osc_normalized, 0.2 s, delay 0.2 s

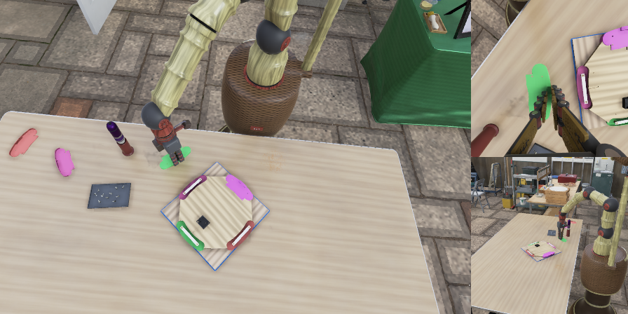R 444 -325 84, 0 8 -100, 74 67 6, 9. Base. Camera 854 -136 959, -45 4 -89, -7 99 8

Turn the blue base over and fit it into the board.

[0.177, 0.042, 0.000, -0.010, 0.020, -0.224, 0.90, 0.000, 0.000, 0.000]
